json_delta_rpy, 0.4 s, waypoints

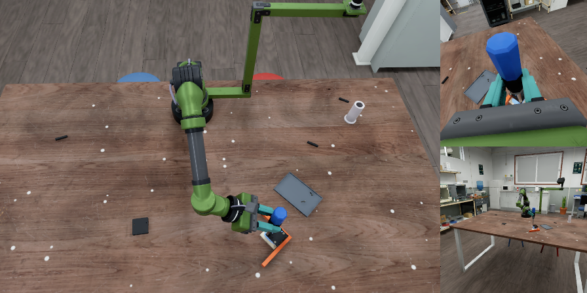R 532 236 189, 13 88 -45, 99 -15 -1, 32. Camera 773 56 1013, -51 4 -86, 4 100 2

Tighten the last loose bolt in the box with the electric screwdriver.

{"arm": {"position": {"x": -0.3, "y": 1.5, "z": 2.2}, "rotation": {"roll": 0.1, "pitch": -0.6, "yaw": 0.1}, "grip": 0.00}}
